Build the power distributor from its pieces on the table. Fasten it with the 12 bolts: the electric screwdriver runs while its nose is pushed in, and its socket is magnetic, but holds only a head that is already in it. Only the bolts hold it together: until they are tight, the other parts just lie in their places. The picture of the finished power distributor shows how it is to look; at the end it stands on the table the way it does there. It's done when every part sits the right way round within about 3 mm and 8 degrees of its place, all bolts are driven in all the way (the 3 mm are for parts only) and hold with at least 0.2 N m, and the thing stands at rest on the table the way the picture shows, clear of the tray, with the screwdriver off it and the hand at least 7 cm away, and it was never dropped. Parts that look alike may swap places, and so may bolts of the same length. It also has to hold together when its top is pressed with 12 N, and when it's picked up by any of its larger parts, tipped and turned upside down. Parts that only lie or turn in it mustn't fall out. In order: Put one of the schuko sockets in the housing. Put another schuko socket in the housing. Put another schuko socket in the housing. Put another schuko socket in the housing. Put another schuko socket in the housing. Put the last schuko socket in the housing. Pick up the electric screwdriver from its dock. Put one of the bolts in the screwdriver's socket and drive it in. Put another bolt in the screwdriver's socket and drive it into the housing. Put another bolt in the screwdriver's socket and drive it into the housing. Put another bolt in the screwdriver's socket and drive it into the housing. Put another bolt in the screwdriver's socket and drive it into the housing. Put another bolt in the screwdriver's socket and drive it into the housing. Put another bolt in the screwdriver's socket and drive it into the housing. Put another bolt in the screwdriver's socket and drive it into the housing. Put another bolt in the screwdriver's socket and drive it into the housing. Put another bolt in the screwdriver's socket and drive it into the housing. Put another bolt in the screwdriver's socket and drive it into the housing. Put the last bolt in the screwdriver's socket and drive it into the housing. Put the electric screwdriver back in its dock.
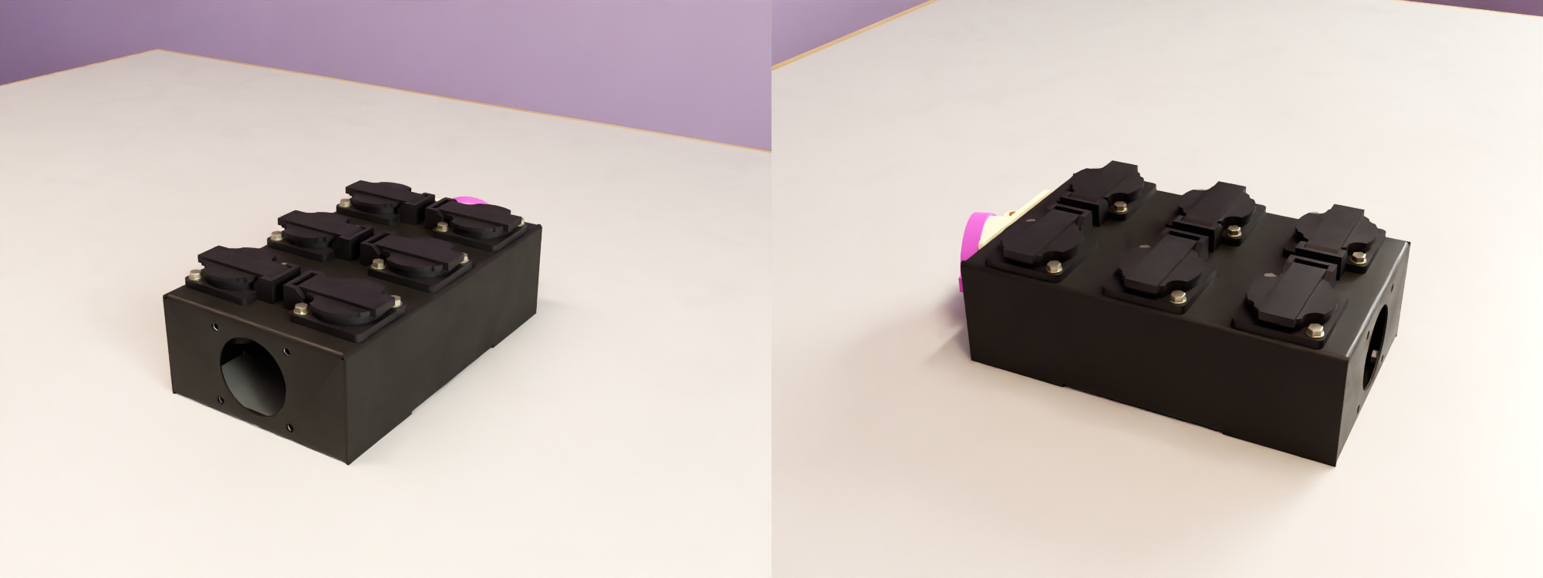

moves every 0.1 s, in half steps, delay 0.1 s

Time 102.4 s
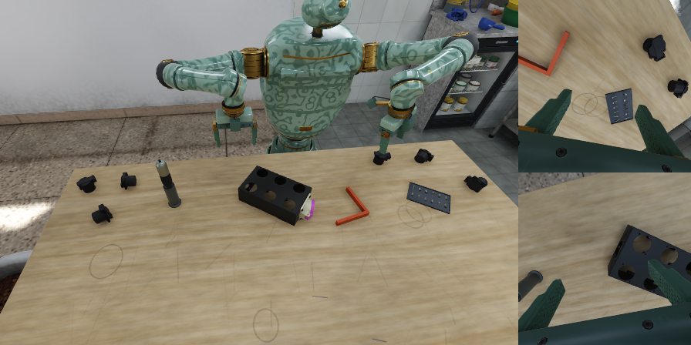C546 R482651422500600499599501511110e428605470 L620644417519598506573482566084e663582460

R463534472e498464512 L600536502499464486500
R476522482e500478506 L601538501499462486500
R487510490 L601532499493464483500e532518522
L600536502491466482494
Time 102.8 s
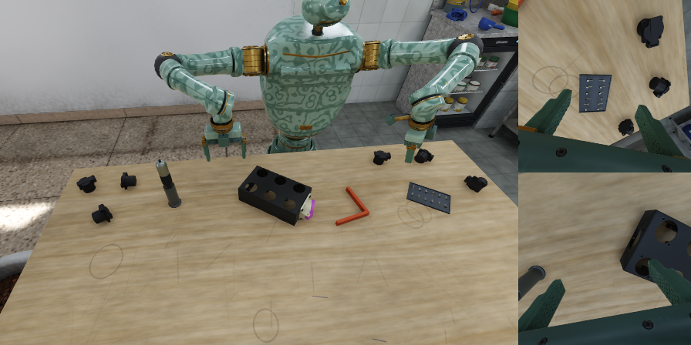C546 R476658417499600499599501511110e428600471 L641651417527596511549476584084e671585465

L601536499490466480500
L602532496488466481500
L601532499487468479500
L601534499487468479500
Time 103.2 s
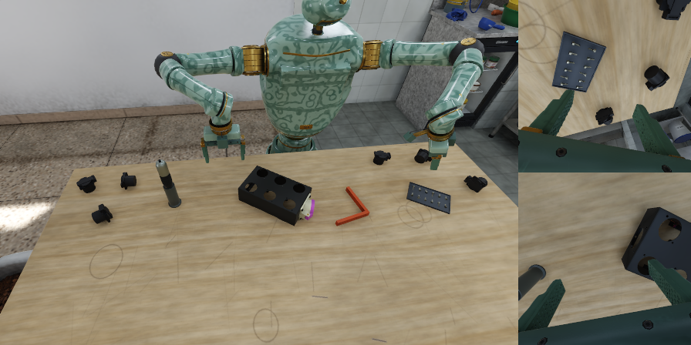C546 R475658417499600499599501511110e427600471 L663659417537592512523478595078e677590469

L600536497487468479500
L601536499486468480500e520534512
Re502492499 L599534500486466480500e521546511
L600534497486466480500
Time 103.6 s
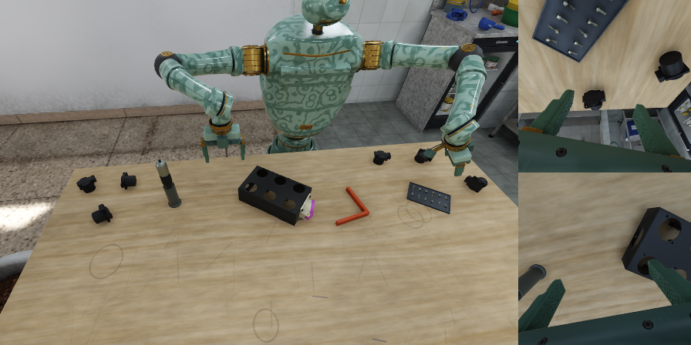C546 R475659417499600499599501511110e427601471 L684667417547587515497485599078e681598472

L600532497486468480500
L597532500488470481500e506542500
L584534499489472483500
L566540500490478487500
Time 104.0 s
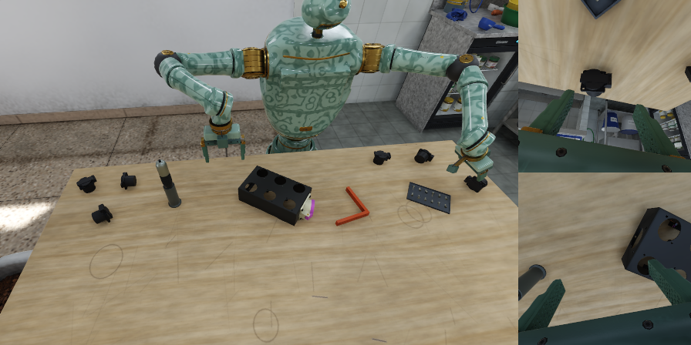C546 R475658417499600499599501510110e427600471 L704674417554582520472496596078e682606471

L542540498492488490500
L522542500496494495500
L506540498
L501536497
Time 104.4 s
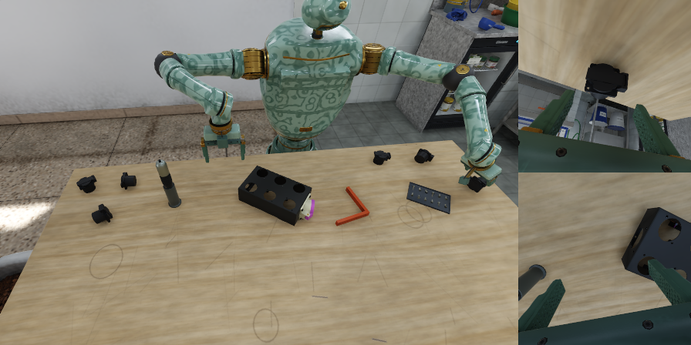C546 R475658417499600499599501511110e427600471 L713684417557579522462501593078e680612469

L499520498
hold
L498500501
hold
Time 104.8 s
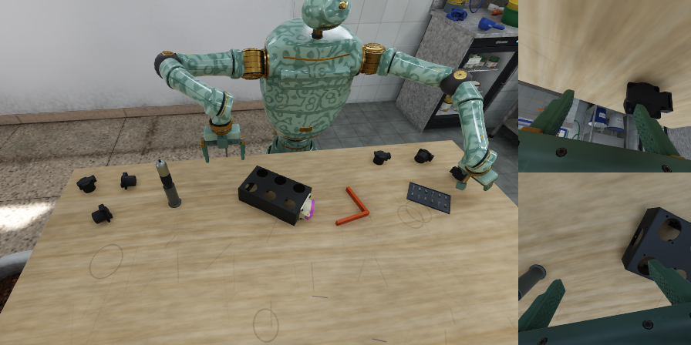C546 R475658417499600499599501511110e427600471 L713687417557579522463501593078e680613468

hold
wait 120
L500494500
R500498500e502492499 L497480499
L493460498
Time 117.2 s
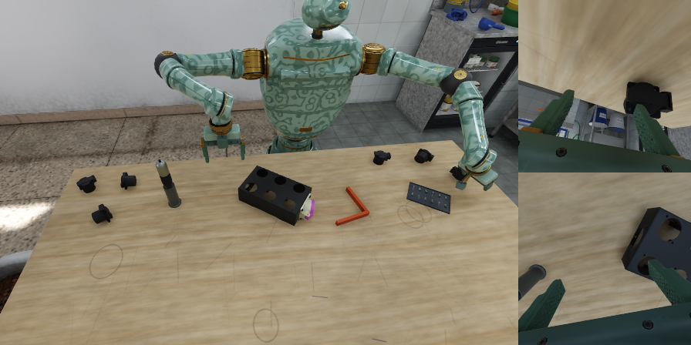C546 R475658417499600499599501511110e428599471 L712686416557579521463501593078e680612468

R498498501 L489442500498498501500
L484444515496496506500
L480466542493492516500
L477494563491490521500
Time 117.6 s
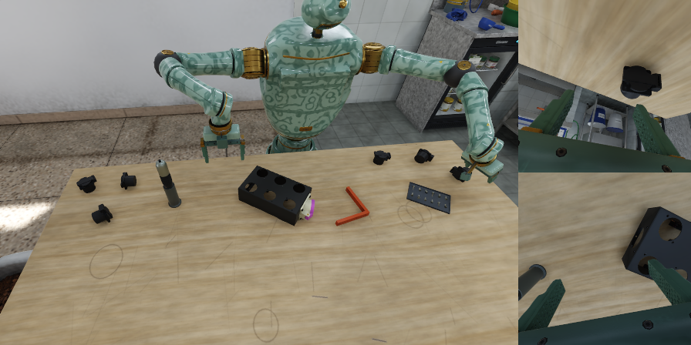C546 R475658416499600499599501511110e428599471 L709676420552583520461502592078e684606475

L480518559491490521500
L485532543493492516500
L491540525497496510500
R500500500 L496540512500498504500
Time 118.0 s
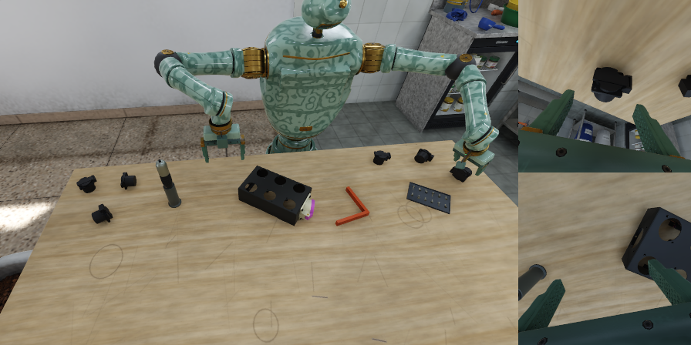C546 R475658417499600499599501511110e428599471 L706681429542589518456503590078e689608485

L500534506
L499524503
L498512501
hold
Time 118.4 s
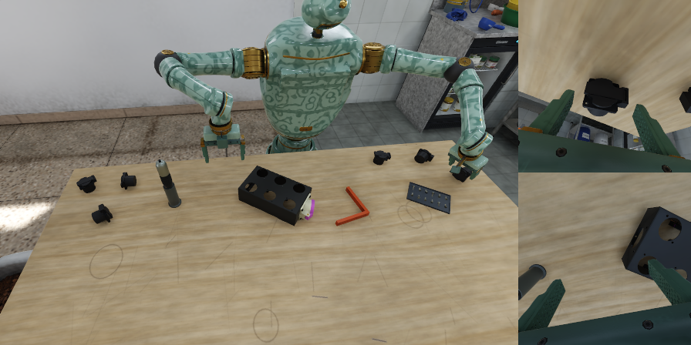C546 R475658416499600499599501511110e428599471 L706687430541589519455502589078e689610484

hold
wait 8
L501502502
L504512505
L505520507
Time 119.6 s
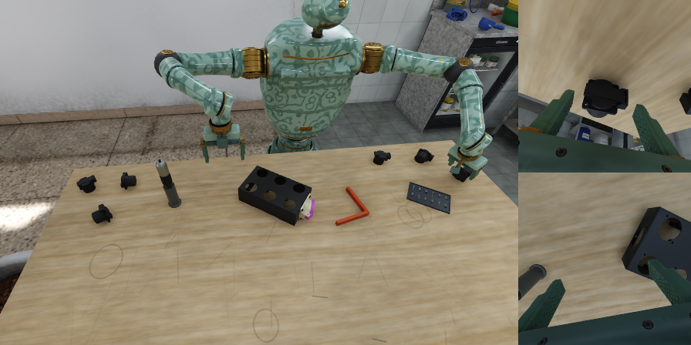C546 R475658416499600499599501511110e428599471 L706688430541589518455502589078e689610484

L507526506
L506524504498500501500
L503518503
L501510504
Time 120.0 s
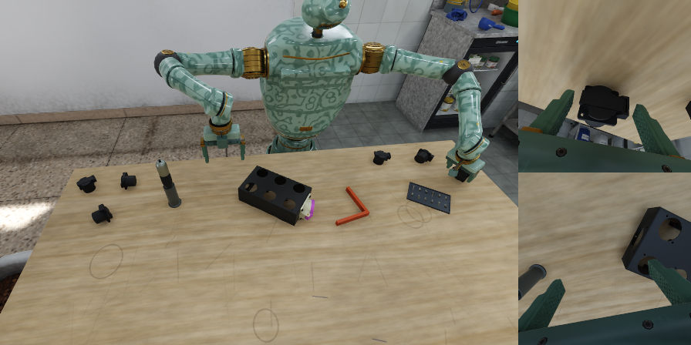C546 R475658416499600499599501511110e428599471 L707693431541590518455502589078e689612484

hold
hold
L500498500500500500460
L500498500500500500460
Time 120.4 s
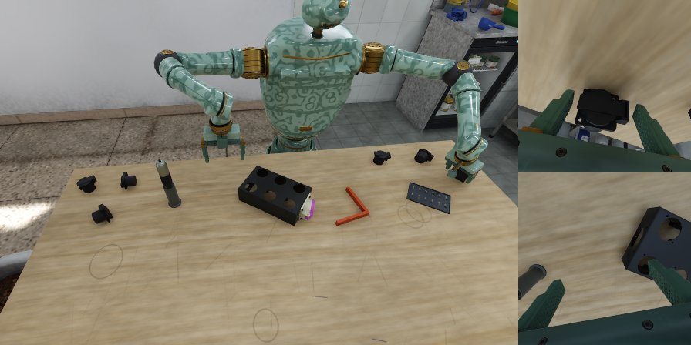C546 R475658416499600499599501511110e428599471 L707694431541590518455502589077e689613484

L500500500500500500460
L501500502500500500490
L501500502500500500490
L501500502500500500490
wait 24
R500498500500502500500 L500496500
R500498500497512499500 L500480500
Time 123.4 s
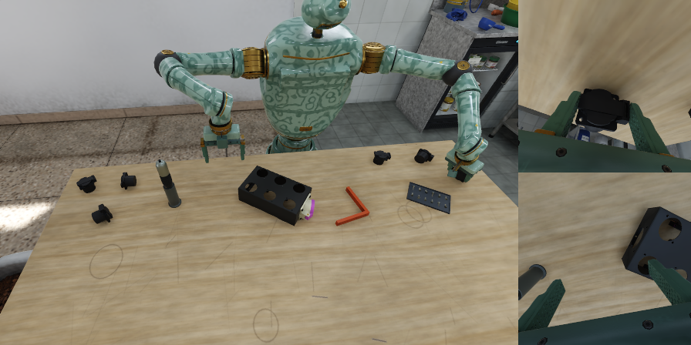C546 R475658416499600499599501510110e428599471 L707694431541590518455502589062e689613484

R500500500494524496500 L500458500
R500500500489538494500 L500438500
R502500499486552493500 L500426500
R501498497484564491500 L501438502
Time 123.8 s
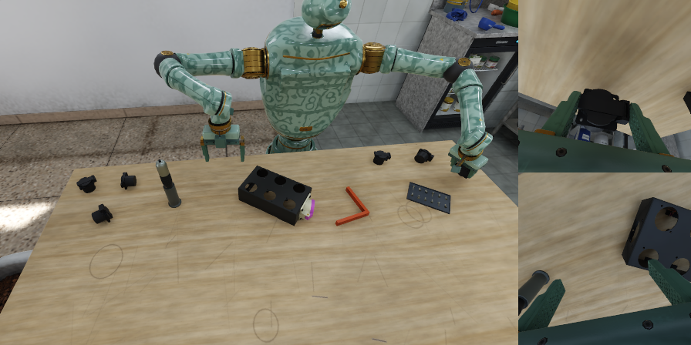C546 R476658416501600493599498489110e426602474 L707684431541590517456503590062e690609487

R499498496481572490500 L501456502
R499498496482572488500 L501476502
R501500497484568487500
R501498497485564484500
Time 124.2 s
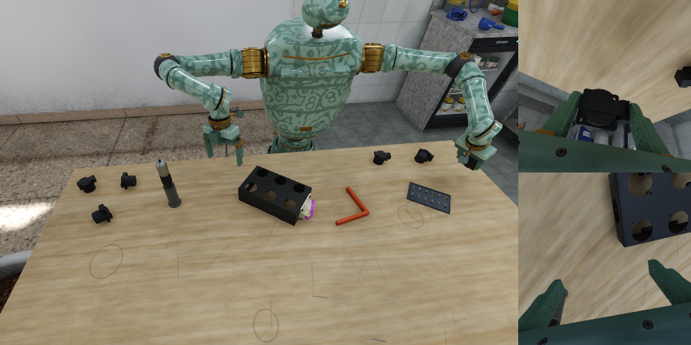C546 R475658414502598479580486442110e423606480 L707676431541590518455502589062e691607489

R501496497484560481500
R499498498486558480500
R499498498486556480500
R499498498486552480500
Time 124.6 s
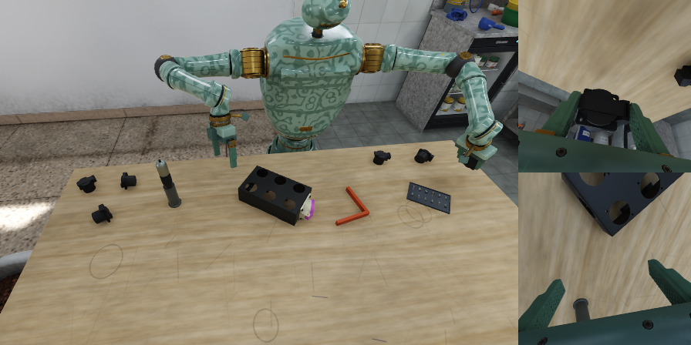C546 R475658413503595468545470416110e422609485 L708676431541590518455502589062e691607489

R499498498488548481500
R499498498492538486500
R500498500494524491500
R500500500496512495500
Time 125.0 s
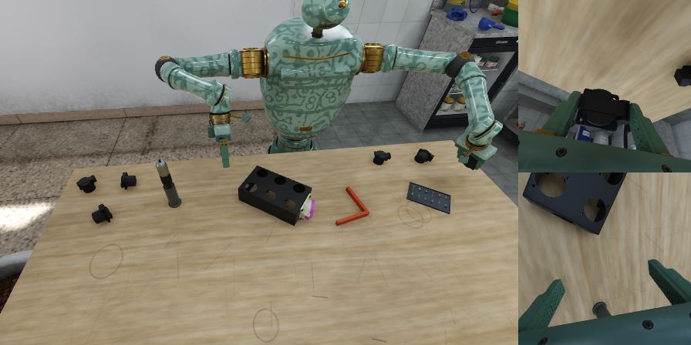C546 R475657412503591460513460409110e421611487 L708676431541590518455502589062e691607489

hold
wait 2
R501498502
hold
B500497500
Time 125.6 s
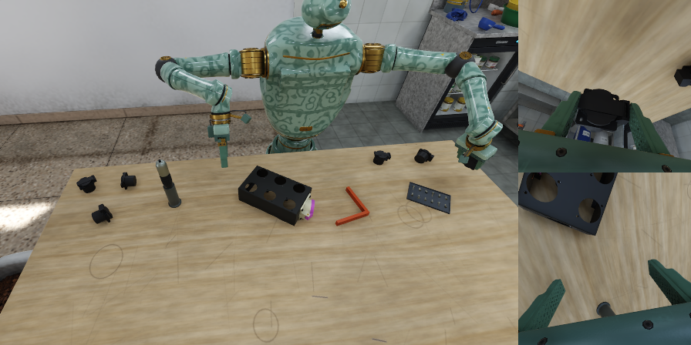C546 R475657412503591458509458410110e421611488 L708676431541590518455502589062e691607489

B501487500
B502473501
B503460501
B504451501
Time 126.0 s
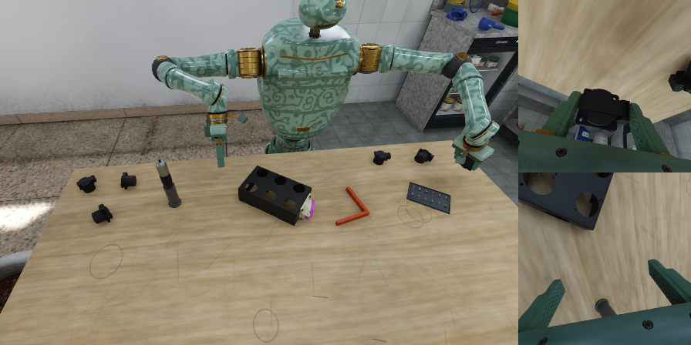C546 R468657411503591458510458410110e411611486 L700677430540590518455502589062e681607487

B505447501
B504449501
L500500500 B503456501
B503467501
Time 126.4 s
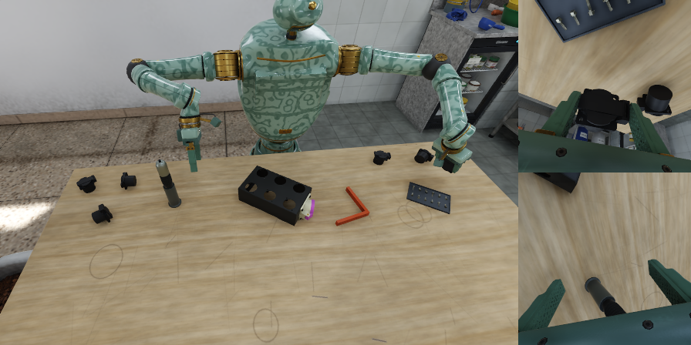C546 R447657406503591459510458410110e390611481 L679676426541589518455502589062e660607484

B502482500
hold
hold
hold
